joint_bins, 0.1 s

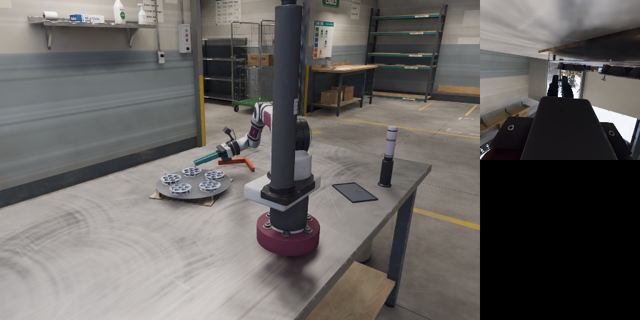R joints 42 84 47 37 107 15, 517 -151 64, 48 83 -28, -86 51 2, 6. Camera -425 704 510, 61 -72 -33, -77 -64 -1

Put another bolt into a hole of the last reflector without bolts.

128 129 127 128 128 128 10
